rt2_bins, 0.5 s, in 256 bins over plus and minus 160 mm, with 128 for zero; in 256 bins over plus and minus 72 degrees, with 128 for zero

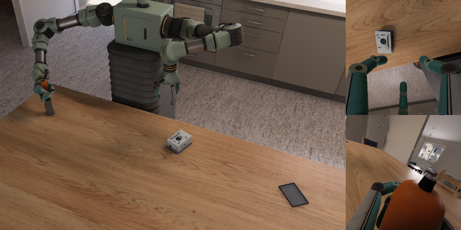R 550 -280 151, 70 71 3, 71 -69 -15, 1, tips 0 0 136, -16 -17 78, 1 -1 85. L 380 304 229, 0 0 -100, 24 -97 0, 80, tips 0 48 147, 41 -24 146, -41 -24 146. Base. Camera 1621 788 1158, -74 -27 -61, -38 93 4

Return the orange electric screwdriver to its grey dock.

0 128 128 128 128 128 128 190 128 67 139 136 136 233 123 126 232 128 128 128 128 128 128 111 128 128 128 128 128 128 128 128 128 128 128 128
